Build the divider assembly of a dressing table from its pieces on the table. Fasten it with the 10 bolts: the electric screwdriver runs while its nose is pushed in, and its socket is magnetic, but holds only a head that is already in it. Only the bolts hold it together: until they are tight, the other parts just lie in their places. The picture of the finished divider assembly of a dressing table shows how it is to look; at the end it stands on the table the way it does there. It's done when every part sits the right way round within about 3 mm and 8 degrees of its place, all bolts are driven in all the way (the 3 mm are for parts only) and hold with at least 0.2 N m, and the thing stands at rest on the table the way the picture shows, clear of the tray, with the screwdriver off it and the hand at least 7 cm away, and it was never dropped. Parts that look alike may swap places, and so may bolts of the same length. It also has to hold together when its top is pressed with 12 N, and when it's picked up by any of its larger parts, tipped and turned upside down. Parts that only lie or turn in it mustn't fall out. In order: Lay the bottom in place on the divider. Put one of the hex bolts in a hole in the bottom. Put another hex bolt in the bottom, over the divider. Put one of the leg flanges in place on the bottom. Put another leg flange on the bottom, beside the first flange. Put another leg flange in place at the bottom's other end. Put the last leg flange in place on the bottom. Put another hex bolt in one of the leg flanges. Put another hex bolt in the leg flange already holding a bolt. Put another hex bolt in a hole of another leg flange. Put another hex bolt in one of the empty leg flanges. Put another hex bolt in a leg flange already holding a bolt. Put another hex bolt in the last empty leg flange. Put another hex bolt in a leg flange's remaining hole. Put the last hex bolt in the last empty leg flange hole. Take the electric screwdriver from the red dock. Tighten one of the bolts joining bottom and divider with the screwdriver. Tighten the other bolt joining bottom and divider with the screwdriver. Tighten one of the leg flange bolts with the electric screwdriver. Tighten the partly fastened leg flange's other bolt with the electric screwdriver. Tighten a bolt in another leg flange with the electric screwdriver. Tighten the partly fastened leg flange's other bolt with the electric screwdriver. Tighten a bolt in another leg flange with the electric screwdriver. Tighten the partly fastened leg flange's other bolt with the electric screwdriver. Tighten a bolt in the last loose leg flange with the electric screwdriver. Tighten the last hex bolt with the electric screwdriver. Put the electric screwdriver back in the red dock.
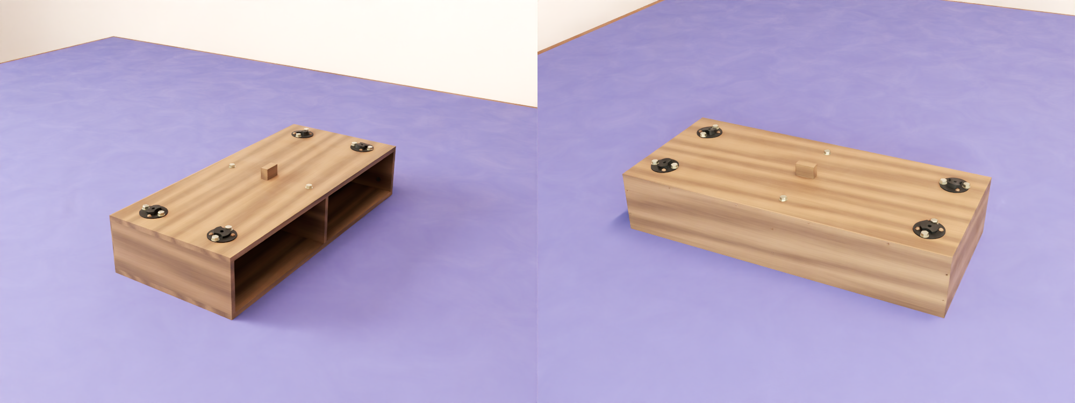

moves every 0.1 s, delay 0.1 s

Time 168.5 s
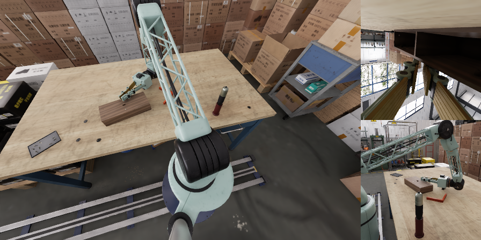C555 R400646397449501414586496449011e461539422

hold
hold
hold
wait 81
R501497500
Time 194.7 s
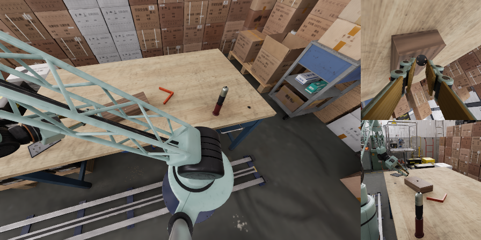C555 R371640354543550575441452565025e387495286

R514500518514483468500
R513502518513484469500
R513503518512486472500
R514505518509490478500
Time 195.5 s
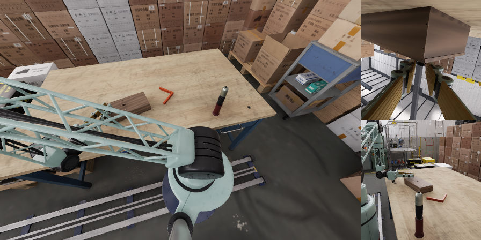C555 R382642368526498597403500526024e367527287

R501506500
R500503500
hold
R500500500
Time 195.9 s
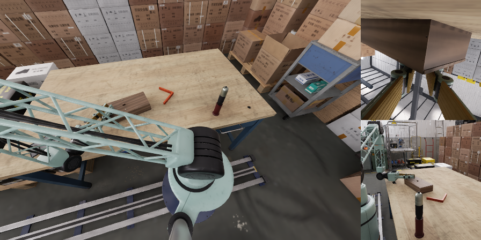C555 R383645369527497596404500527024e366530288

hold
hold
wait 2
R500501500
hold
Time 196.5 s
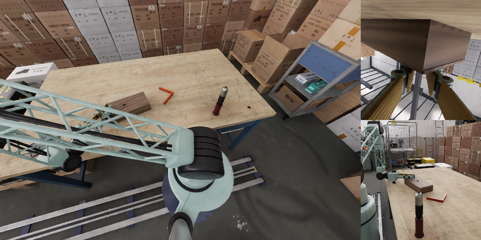C555 R383645369527498596404500527024e366529288

R500501500
R500501500
R500502500
R500500500
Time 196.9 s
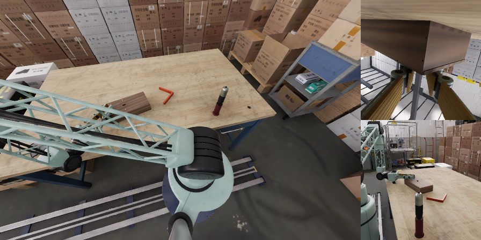C555 R383645369527497596404500527024e366530288

hold
hold
hold
hold
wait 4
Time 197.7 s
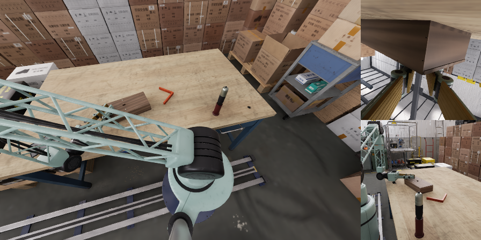C555 R383645369527498596404500527024e366530288

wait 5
R500500500500500500514
R500500500500500500513
hold
hold
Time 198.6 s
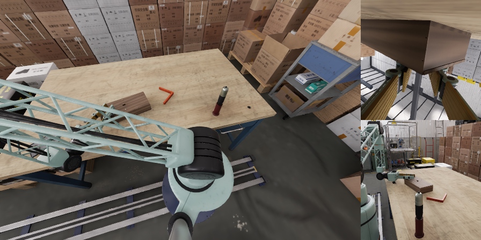C555 R383645369527498596404500527038e366530288

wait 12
R500498500500500500508
R500492500499502501500
R501485500496505503500
R501483500490511507500
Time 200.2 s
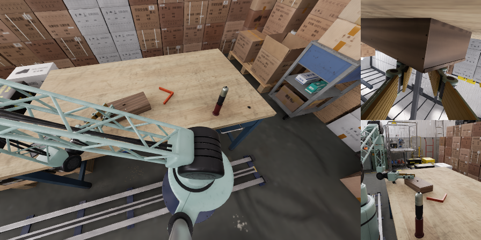C555 R383643369528498596404500528043e367528288

R502486501484517511500
R501489502479520513500
R501491502476520514500
R501493502474518516500
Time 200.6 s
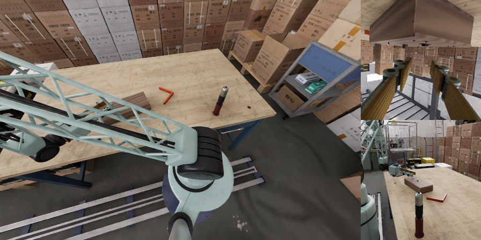C555 R384637369546521586412495548046e379507293

R501495502472517518500
R500496502471516520500
R499497502471514522500
R500498502472513524500
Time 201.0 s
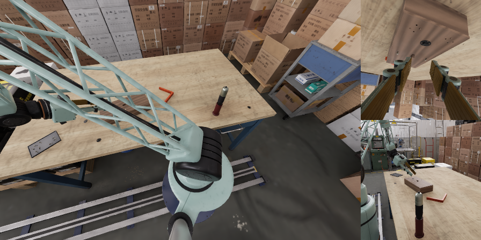C555 R384635370554561558428499569046e399485306

R500499503473512526500
R499501503475511527500
R499502503478510528500
R499504503482509527500
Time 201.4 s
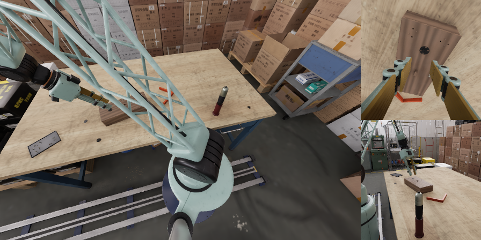C555 R384635371535591522440503580046e423468320

R500504503487508524500
R500505502491506518500
R500505501495504512500
R500504501497502507500
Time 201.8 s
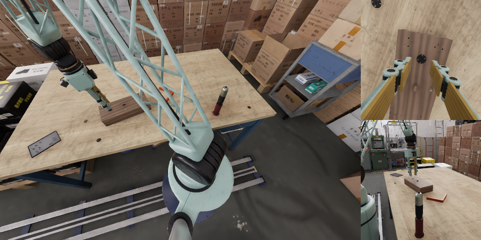C555 R384637372506600502449501586046e440461329

hold
hold
hold
hold
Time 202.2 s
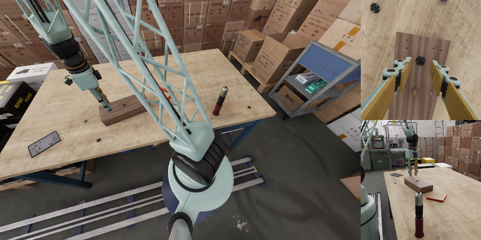C555 R384638372500600500450500587046e442460330

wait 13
R500501500500501500474
R500506499500504500500
R500510499500506500500
R499513499500507500500
